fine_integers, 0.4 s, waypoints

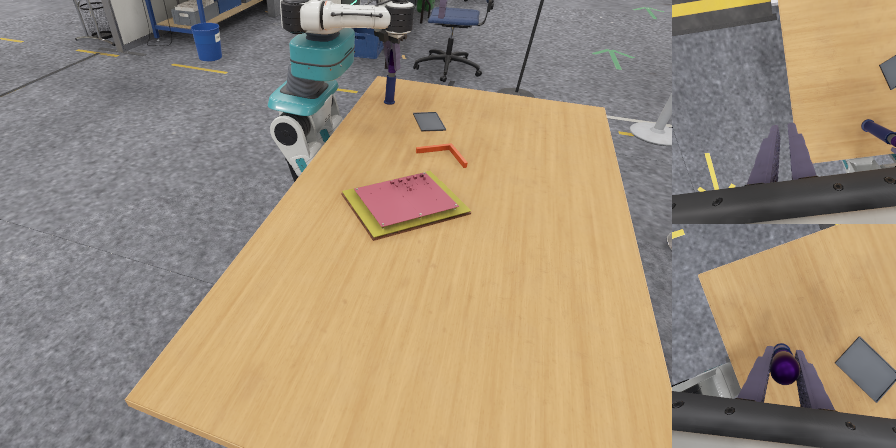R 274 171 156, 13 23 -96, 87 -50 -1, 32. L 400 455 288, 0 0 -100, 0 -100 0, 13. Base. Camera 647 -1538 783, -26 72 -64, 94 34 0
27429,17052,15604,-25816,-14926,-3464,3209,39963,45482,28781,31410,11,48,1348,0,0,0

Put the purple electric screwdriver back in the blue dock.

27429,17052,15604,-25926,-14769,-3427,6009,40006,45411,28738,31403,10,30,1348,-7,0,-3
